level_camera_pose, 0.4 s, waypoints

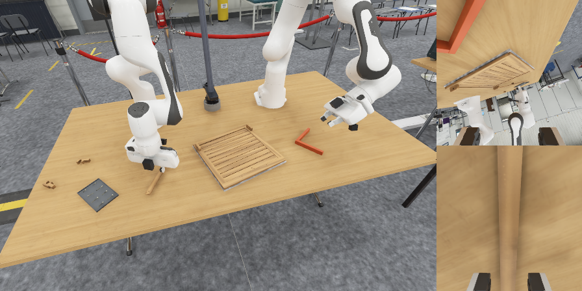R -283 650 623, -2 100 0, 97 2 -23, 35. L 416 533 743, -79 59 -19, 1 -29 -96, 55. Camera 1467, -3 65 76, 100 5 0
R429663406498600500597502477035 L604633436421559481501471404055

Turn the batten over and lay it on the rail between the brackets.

R433670422498600500597502476035 L604633436421558481501470404055
